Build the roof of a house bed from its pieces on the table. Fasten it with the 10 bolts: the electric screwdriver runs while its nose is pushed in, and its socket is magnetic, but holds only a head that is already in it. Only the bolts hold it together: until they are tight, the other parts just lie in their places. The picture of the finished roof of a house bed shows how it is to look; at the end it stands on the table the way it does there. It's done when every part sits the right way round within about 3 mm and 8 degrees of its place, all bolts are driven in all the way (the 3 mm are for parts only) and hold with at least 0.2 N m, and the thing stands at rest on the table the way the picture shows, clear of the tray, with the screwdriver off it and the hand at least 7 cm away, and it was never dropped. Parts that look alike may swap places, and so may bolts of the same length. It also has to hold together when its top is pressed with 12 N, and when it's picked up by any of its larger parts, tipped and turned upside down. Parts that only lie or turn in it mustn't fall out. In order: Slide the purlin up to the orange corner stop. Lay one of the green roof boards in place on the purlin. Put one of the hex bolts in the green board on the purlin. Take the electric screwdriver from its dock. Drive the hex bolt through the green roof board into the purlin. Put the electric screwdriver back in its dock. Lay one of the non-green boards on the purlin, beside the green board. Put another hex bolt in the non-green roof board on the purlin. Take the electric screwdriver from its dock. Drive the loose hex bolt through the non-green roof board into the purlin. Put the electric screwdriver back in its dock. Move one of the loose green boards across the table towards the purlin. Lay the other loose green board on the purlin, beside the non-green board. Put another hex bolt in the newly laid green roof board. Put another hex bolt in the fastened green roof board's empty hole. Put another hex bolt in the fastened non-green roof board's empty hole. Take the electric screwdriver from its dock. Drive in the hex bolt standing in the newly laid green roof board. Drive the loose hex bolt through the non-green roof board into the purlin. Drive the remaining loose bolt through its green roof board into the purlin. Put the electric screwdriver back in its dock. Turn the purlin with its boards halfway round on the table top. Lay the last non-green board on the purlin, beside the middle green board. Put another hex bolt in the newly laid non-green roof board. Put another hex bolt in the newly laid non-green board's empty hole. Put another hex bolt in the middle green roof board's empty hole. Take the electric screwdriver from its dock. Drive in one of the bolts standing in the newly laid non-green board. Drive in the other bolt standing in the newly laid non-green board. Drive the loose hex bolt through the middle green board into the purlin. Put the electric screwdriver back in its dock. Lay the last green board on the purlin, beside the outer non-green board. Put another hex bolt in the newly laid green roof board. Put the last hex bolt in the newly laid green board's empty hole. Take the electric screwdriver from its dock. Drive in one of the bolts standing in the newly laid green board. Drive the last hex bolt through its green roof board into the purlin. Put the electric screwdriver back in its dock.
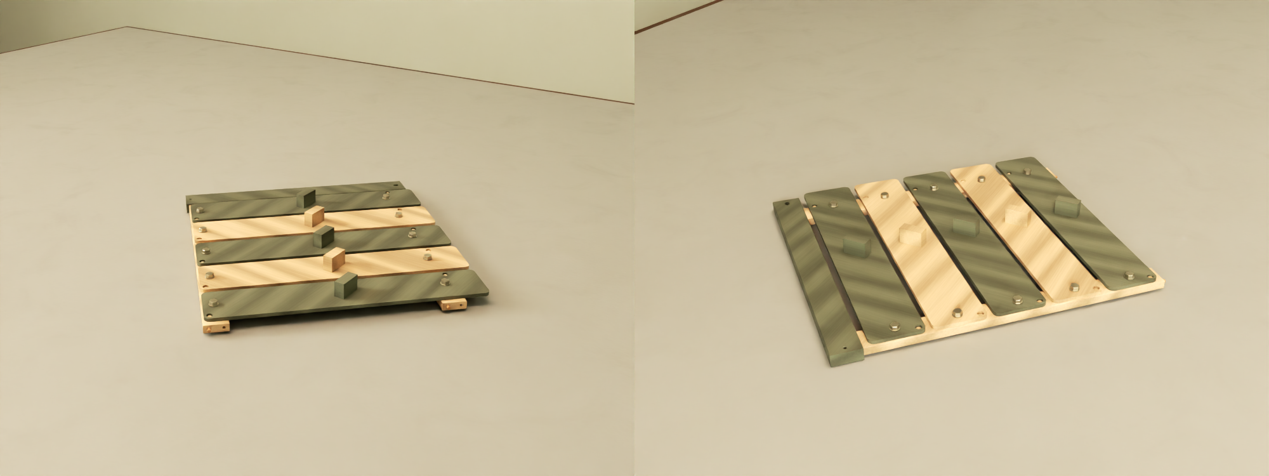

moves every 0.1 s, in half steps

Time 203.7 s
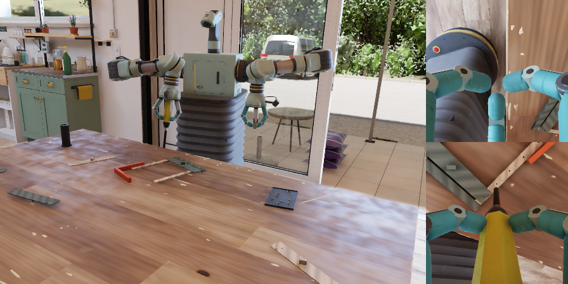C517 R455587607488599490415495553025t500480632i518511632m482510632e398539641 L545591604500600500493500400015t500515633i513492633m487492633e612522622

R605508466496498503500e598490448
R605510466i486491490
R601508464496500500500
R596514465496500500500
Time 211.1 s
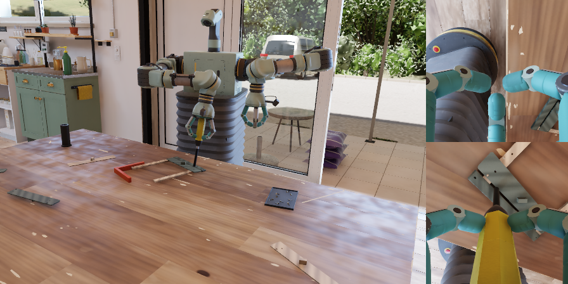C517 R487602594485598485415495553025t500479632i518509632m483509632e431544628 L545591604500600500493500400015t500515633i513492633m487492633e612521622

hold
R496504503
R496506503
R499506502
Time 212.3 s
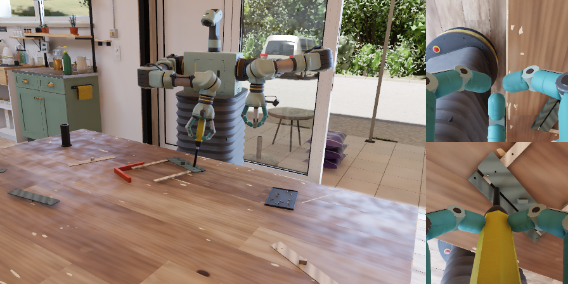C517 R487603594485598485415495553025t500479632i518509632m483510632e431544628 L545591604500600500493500400015t500515633i513492633m487492633e612521622

R498506504
hold
hold
Re507424499
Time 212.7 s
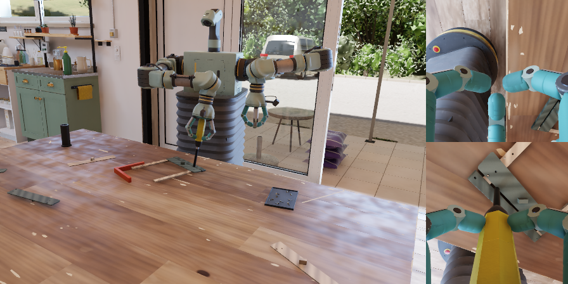C517 R487603594485598485415495553025t500479632i518509632m483510632e431544628 L545591604500600500493500400015t500515633i513492633m487492633e612521622

Le498500499
Re504452500
hold
R496498503
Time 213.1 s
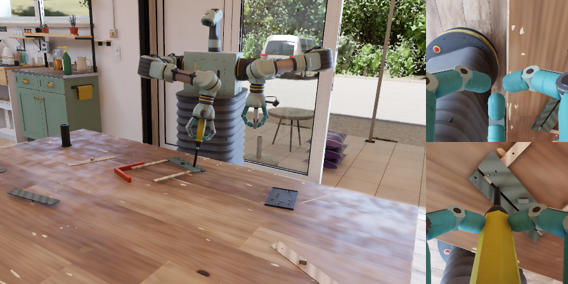C517 R487603594484598485415495553025t500479632i519509632m483510632e432534628 L545591604500600500493500400015t500515633i513492633m487492633e612521622

R498494504
R500488504
R500484504
R502478505m511491491
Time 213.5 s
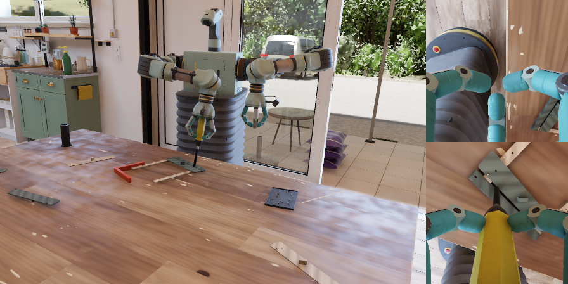C517 R487602594485598485415495553025t500479632i518510632m482509632e432533628 L545591604501600500493500400015t500515633i513492633m487492633e612521622

R502474505
R500476504
R499482502t500510494
R496482491
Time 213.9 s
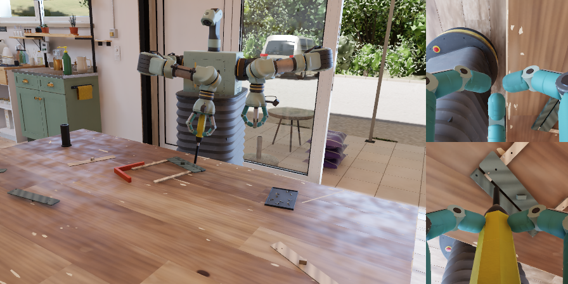C517 R488598594485598485415495553025t500479632i518510632m482509632e432530629 L545591604500600500493500400015t500515633i513492633m487492633e612521622

R490482479
R484484465
R480490456501500498500
R480494456503500495500
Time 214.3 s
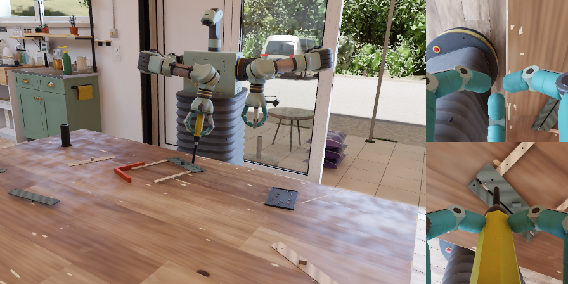C517 R485596588485598486415495553025t500479632i518510632m482509632e432529629 L545591604500600500493500400015t500515633i513492633m487492633e612521622

R480496463507500490500
R485496477513500484500
R490494488514500480500
R495496497513500482500
